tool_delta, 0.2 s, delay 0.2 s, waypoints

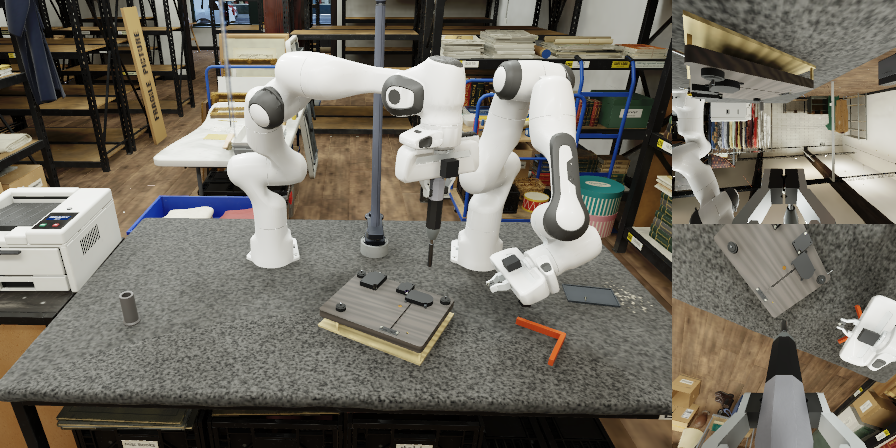R 228 423 1050, 1 100 -3, 92 0 40, 32. L 406 704 1088, -90 42 -11, 13 0 -99, 2. Camera 879, 0 44 90, 100 0 0

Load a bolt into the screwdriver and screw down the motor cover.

R500500499500500500490 L448509577512473504501
